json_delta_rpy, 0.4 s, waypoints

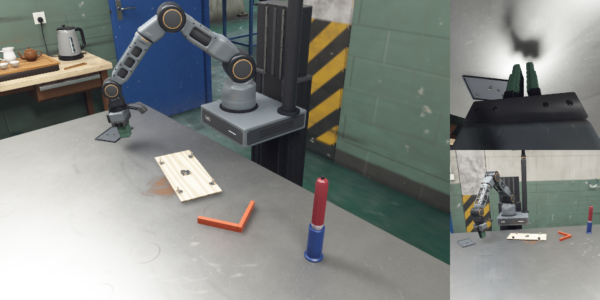R 489 -168 813, -11 8 -99, 57 82 0, 10. Base. Camera 964 1217 1477, -50 -73 -47, -82 57 -2

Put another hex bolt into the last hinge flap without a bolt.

{"arm": {"position": {"x": 2.1, "y": -69.0, "z": -3.9}, "rotation": {"roll": 0.8, "pitch": 0.7, "yaw": -30.9}}, "base": {"forward": 0.1, "left": 0.0, "turn_left": 0.1}}
